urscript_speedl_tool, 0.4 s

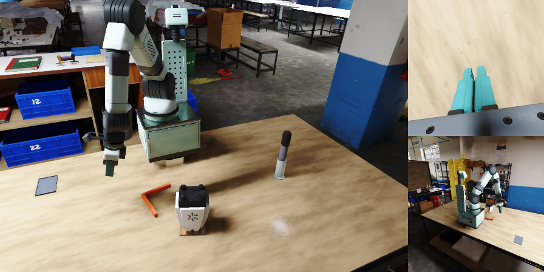R -342 634 791, -26 96 2, -17 -7 98, 6. Camera 797, 1 52 86, 100 -1 0

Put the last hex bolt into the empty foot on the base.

speedl(in_tool([-0.165, -0.086, -0.105, 0.11, 0.21, -0.21]), a=5)
rq_move(245)
